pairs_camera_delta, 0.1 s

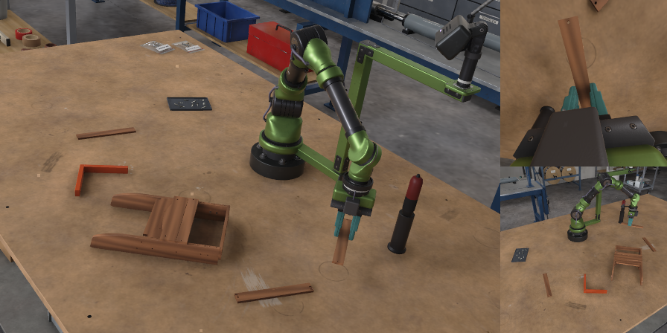R 228 157 1469, -13 85 50, -96 -23 16, 25. Camera 1696, 11 -85 -51

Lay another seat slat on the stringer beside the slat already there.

position x=-48 y=-17 z=+3 rotation rx=+0.6 ry=-1.5 rz=-0.2 grip=-25
